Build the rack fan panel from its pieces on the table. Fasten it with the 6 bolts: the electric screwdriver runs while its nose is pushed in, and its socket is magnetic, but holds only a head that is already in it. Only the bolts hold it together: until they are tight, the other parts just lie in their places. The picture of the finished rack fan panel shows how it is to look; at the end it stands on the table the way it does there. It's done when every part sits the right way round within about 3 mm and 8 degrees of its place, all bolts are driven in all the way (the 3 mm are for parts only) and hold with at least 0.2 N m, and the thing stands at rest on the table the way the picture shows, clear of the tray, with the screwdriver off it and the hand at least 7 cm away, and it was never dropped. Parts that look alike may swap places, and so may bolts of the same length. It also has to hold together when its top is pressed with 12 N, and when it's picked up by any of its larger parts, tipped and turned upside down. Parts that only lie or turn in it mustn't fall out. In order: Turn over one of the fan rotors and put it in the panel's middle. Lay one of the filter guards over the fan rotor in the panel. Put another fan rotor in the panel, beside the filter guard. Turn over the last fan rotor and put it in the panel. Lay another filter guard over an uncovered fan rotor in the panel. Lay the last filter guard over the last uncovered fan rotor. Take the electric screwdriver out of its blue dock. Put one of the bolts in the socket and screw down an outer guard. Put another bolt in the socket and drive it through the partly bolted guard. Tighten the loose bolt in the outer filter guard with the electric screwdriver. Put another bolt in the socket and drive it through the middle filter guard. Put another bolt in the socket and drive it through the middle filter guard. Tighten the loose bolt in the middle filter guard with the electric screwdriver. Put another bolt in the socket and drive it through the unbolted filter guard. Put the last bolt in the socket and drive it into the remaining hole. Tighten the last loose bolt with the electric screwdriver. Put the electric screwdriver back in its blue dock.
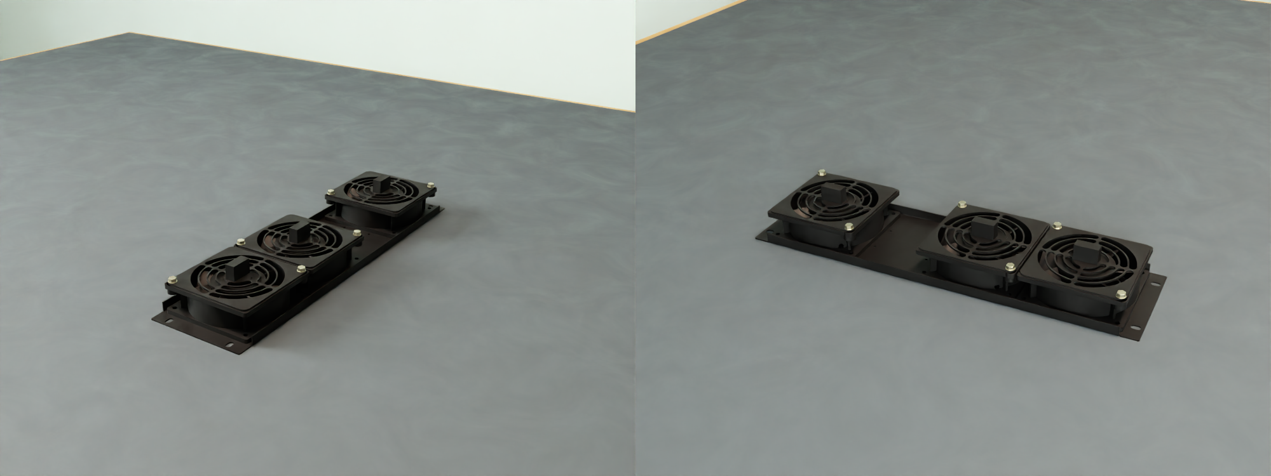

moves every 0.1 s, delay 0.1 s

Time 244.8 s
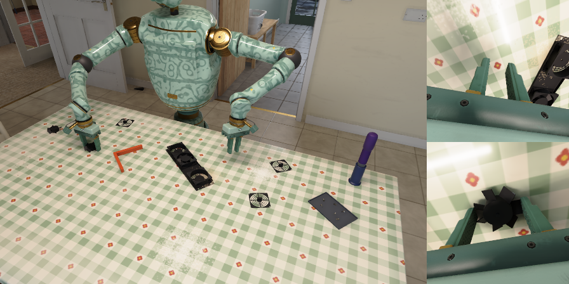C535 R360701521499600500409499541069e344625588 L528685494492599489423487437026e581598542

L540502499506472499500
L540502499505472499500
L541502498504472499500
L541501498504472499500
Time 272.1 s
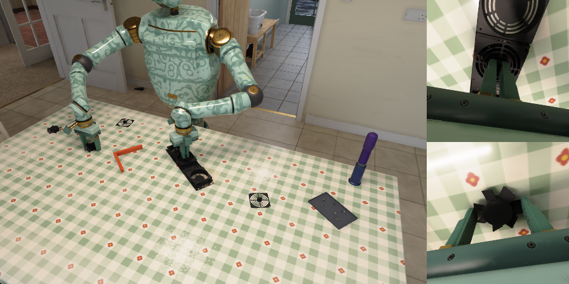C535 R360701521499600500409499541068e344625588 L471694496500600500586500552007e541630516

L500502501
L500502501
hold
L500501501
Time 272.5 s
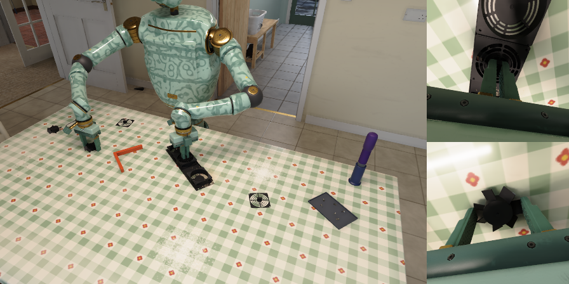C535 R360701521499600500409499541068e344625588 L471695496500600500586500552007e541630516

L500501500
L500501500500500499500
hold
hold
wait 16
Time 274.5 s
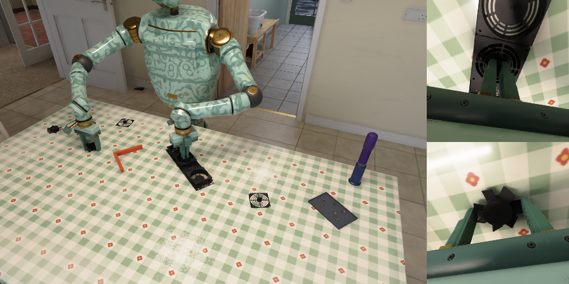C535 R360701521499600500409499541068e344625588 L471695496501600500586499552007e540630516

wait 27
L500501500500500500515
R500495500 L500501500500500500514
R500489500
R501477501499500500500
R504465501498500498500
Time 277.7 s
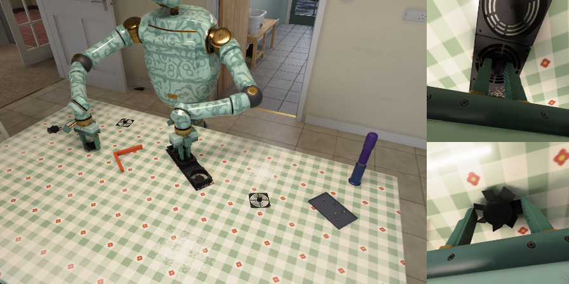C535 R360698521499600500409499541068e342622588 L471695496500600501586499552021e540631516

R510460500495498494500 L501496501
R518462500492495489500 L501490501
R527469500488493485500 L500478501
R533477500484492481500 L500466501500501500500
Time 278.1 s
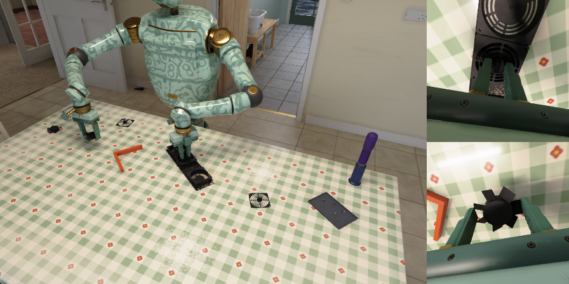C535 R365682521511599490408514536068e336618595 L471692496501600501586499551021e541628515

R536482500482491479500 L498465501500507501500
R537482501482490479500 L493474504500516502500
R537482501482491479500 L490484505500523502500
R537481501481491479500 L489490506501526503525
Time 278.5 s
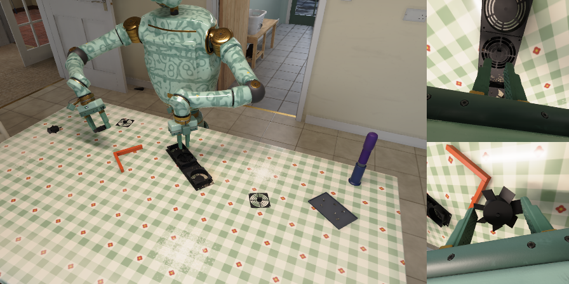C535 R381674521541586470413547515068e333623606 L469679497498600500593501537021e541623513

R537480502481491479500 L488493507501527504500
R537480503481491479500 L488494507500528504500
R536480503481491479500 L488493506499528506500
R536479503481490478500 L488493506499527507500
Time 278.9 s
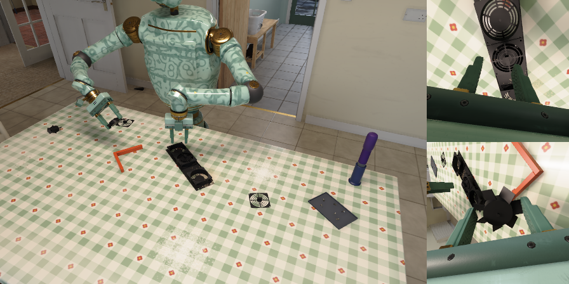C535 R397666521569559457431572488068e336633613 L463676500493600502600507496046e540625513

R535480504482491479500 L488494507500527508500
R532481504484492481500 L487494507500526509500e500509505
R529484502486493484500 L487493507499525510500
R528488499489495487500 L487493507498526512500
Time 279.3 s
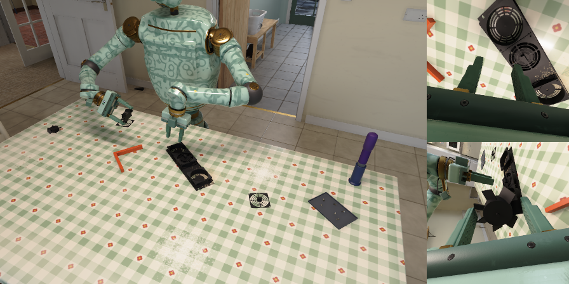C535 R411657522587525457457581461068e344645615 L458673503482598507588519457046e540628514

R524494497493497492500 L487494507497525513500
R518498495497499496500 L487493506496524514500
R511500496 L487492506496524515500
R505500499 L488493507496523516500
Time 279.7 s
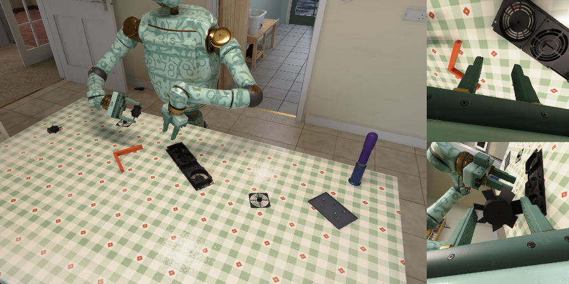C535 R421655520590512459467582452068e350650612 L452670507464592513557533424046e541631517

L488493507495522517500
L487492507494521518500e504516511
L487492507493520519500
L488492506493519519500
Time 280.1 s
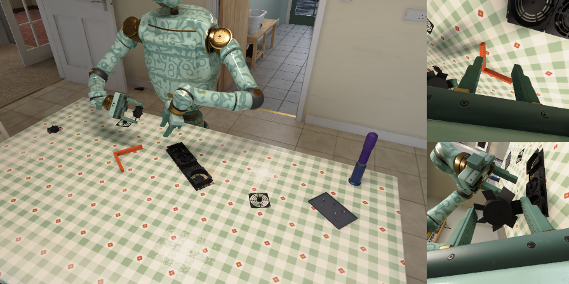C535 R421656521590512459467582453068e350650612 L446666510446582520520536409046e543638522

L488491506492518520500
L488491506492516521500
L488491506491515522500
L489491506491514523500
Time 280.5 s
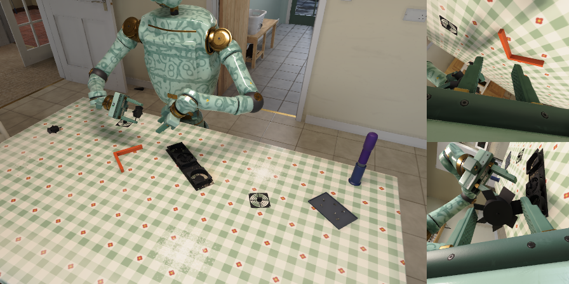C535 R421655520590512459467582453068e349650612 L441663512429565527486525404046e544644528

L490491507491513523500
L490492507491512521500e491520517
L485492508493510517500
L479493511495508513500
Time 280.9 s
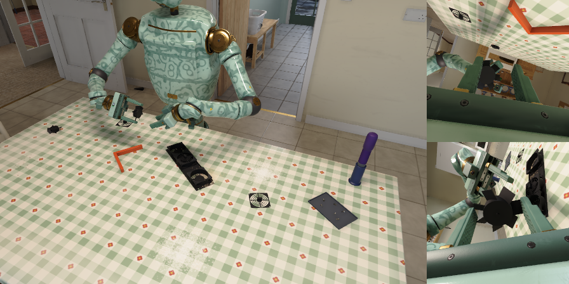C535 R421655520590512459467582453068e350650612 L437660515418547534466507406046e540652534

L476494512497505508500
L477495512
L481496510
L487497507
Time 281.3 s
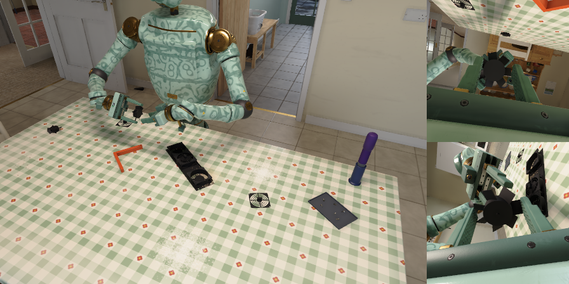C535 R421656520590512459467582453068e350650612 L427657520416540537459500409046e532656534

L493499504
hold
hold
hold
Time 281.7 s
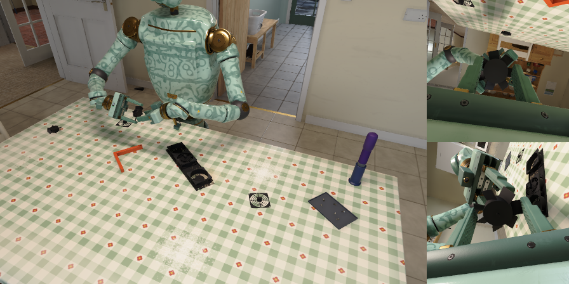C535 R421656520590512459467582453068e350650612 L425657521416540537460500409046e531656534

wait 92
L499500501
L497500502
L496499503
L497499502
L497499502
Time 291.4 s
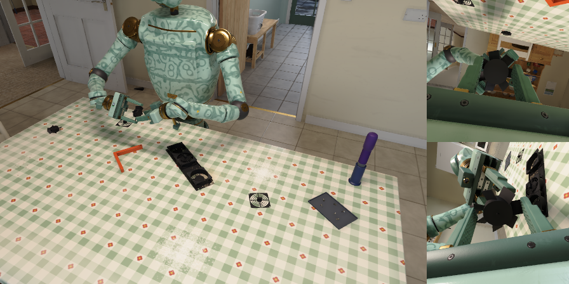C535 R421656520590512459467582453068e350650612 L423657522416540537460500409046e530656534

L497499502
L497499502
L497499502
hold
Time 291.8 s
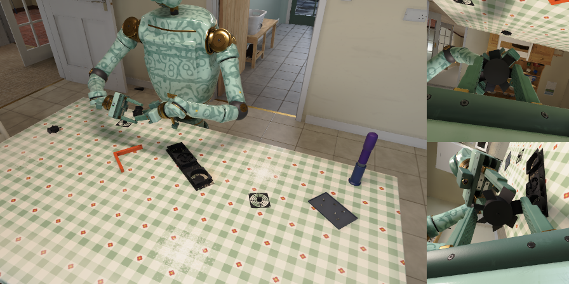C535 R421656520590512459467582453068e350650612 L422657522416540537460500409046e529656534

hold
L500500500500500500491
hold
hold
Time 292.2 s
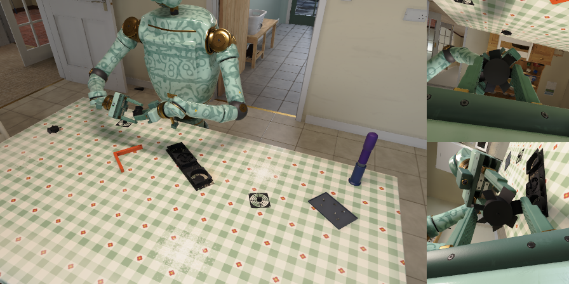C535 R421656520590512459467582453068e350650612 L422657522416540537460501409042e529656534

hold
L501499500500500500494
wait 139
R500500501500499500520
hold
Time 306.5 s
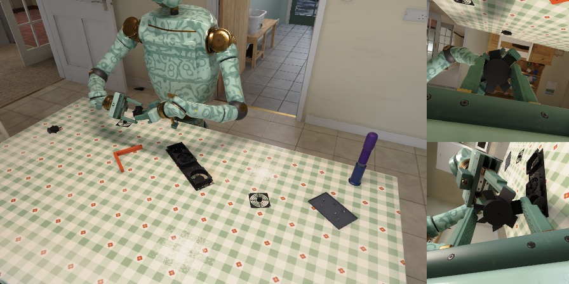C535 R421656521591512459468582453088e350650612 L422657522416540537460500409041e529656534

hold
R500499500
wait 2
R498499502
R492498504
